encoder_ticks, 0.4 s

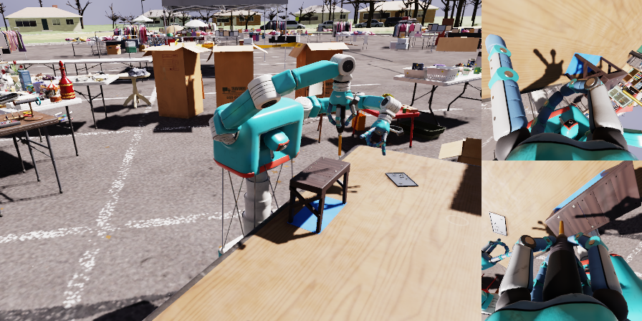R joints 126 37 -81 70 -55 97 45, 461 -38 372, 1 11 -99, -95 -31 -4, 28, tips 0 -21 122, 20 0 123, 0 21 122, -20 0 122. L joints 63 79 -47 101 -56 76 17, 459 273 191, -1 -62 -79, 95 -24 18, 0, tips 0 7 111, 92 0 112, 0 -7 111, -89 0 114. Torso joints 340. Base. Camera 1070 -1144 722, -67 64 -38, 70 71 -2
3485,2474,1124,2846,1428,3147,2560,28,0,-21,122,20,0,123,0,21,122,-20,0,122,2768,2948,1517,3195,1415,2910,2237,0,0,7,111,92,0,112,0,-7,111,-89,0,114,340,0,0,2048

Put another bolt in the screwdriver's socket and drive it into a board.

3475,2513,1077,2871,1398,3185,2601,13,1,3,109,-13,-1,101,3,-11,101,10,-1,103,2823,2894,1449,3126,1207,3033,2011,9,0,11,111,96,0,109,0,-12,111,-94,0,110,340,0,0,2048
